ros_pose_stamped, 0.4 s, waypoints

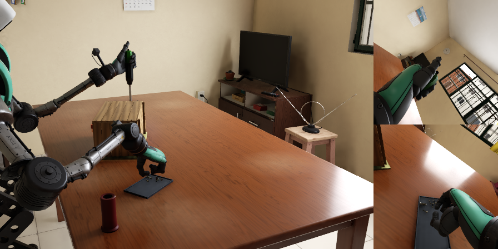R 525 -128 32, -3 17 -99, 98 18 0, 0, tips 17 37 106, 18 57 108, 6 44 74, -10 40 66, -22 39 59. L 667 389 364, 93 -28 23, -25 -96 -16, 0, tips 68 -94 79, 21 -37 82, 6 -28 72, -11 -29 71, -29 -44 76. Base. Camera 156 -1243 582, 39 87 -30, 91 -41 0
right_pose: {position: {x: 0.5254, y: -0.1283, z: 0.0323}, orientation: {x: -0.639, y: -0.764, z: -0.055, w: 0.065}}
right_gripper: {position: 0.0000}
right_thumb: {thumb_x: 0.0171, thumb_y: 0.0366, thumb_z: 0.1059}
right_index: {index_x: 0.0184, index_y: 0.0575, index_z: 0.1080}
right_middle: {middle_x: 0.0065, middle_y: 0.0439, middle_z: 0.0743}
right_ring: {ring_x: -0.0099, ring_y: 0.0402, ring_z: 0.0662}
right_little: {little_x: -0.0217, little_y: 0.0389, little_z: 0.0593}
left_pose: {position: {x: 0.6672, y: 0.3894, z: 0.3641}, orientation: {x: 0.605, y: -0.141, z: 0.782, w: 0.050}}
left_gripper: {position: 0.0000}
left_thumb: {thumb_x: 0.0679, thumb_y: -0.0940, thumb_z: 0.0789}
left_index: {index_x: 0.0213, index_y: -0.0372, index_z: 0.0822}
left_middle: {middle_x: 0.0056, middle_y: -0.0283, middle_z: 0.0716}
left_ring: {ring_x: -0.0105, ring_y: -0.0292, ring_z: 0.0710}
left_little: {little_x: -0.0286, little_y: -0.0437, little_z: 0.0759}
base: {forward: 0.0000, left: 0.0000, turn_left: 0.000}

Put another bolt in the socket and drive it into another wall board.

right_pose: {position: {x: 0.5259, y: -0.1278, z: 0.0320}, orientation: {x: -0.639, y: -0.764, z: -0.055, w: 0.065}}
right_thumb: {thumb_x: 0.0174, thumb_y: 0.0362, thumb_z: 0.1059}
right_index: {index_x: 0.0180, index_y: 0.0573, index_z: 0.1078}
right_middle: {middle_x: 0.0065, middle_y: 0.0440, middle_z: 0.0745}
right_ring: {ring_x: -0.0099, ring_y: 0.0399, ring_z: 0.0656}
right_little: {little_x: -0.0215, little_y: 0.0389, little_z: 0.0593}
left_pose: {position: {x: 0.6674, y: 0.3913, z: 0.3661}, orientation: {x: 0.605, y: -0.140, z: 0.782, w: 0.051}}
left_thumb: {thumb_x: 0.0640, thumb_y: -0.0956, thumb_z: 0.0798}
left_index: {index_x: 0.0213, index_y: -0.0365, index_z: 0.0792}
left_middle: {middle_x: 0.0055, middle_y: -0.0308, middle_z: 0.0666}
left_ring: {ring_x: -0.0106, ring_y: -0.0304, ring_z: 0.0665}
left_little: {little_x: -0.0287, little_y: -0.0433, little_z: 0.0747}
base: {forward: -0.0001, left: 0.0000, turn_left: 0.000}
